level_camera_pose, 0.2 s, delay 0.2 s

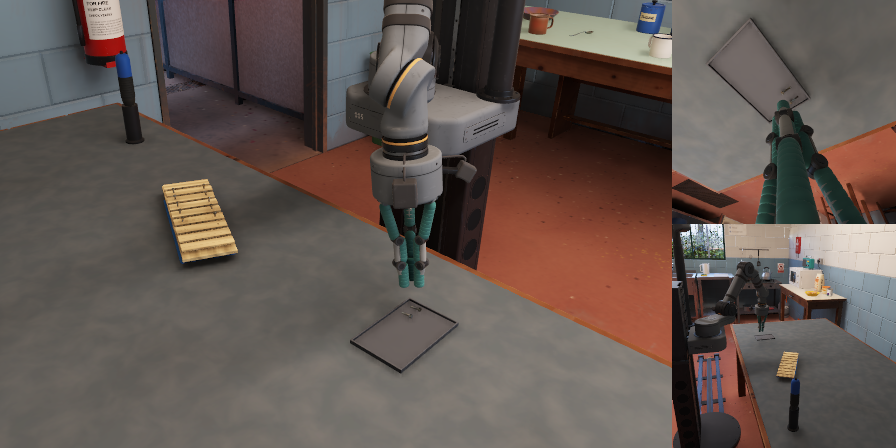R 122 534 789, 11 99 -8, -78 13 61, 10. Base. Camera 612, 1 49 87, 100 -1 0
R531634447511599492422513561010 B500500500

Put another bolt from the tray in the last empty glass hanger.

R531641446510599491425513565010
